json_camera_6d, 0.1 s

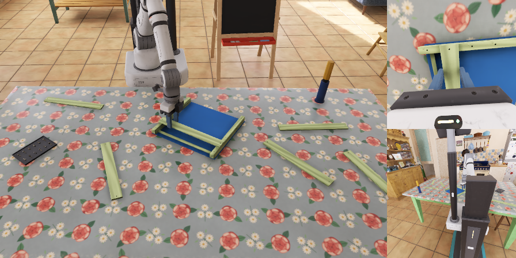R -91 -29 1393, -1 77 64, 53 -54 66, 39. Base. Camera 1672, 0 -77 -64
{"arm": {"position": [-0.091, -0.029, 1.393], "rotation": [-0.851, -0.341, 0.400, 0.525, -0.538, 0.659], "gripper": 0.039}, "base": [0.000, 0.000, 0.000]}

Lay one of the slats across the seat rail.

{"arm": {"position": [-0.091, -0.027, 1.395], "rotation": [-0.851, -0.342, 0.399, 0.525, -0.538, 0.659], "gripper": 0.024}, "base": [0.000, 0.000, 0.000]}
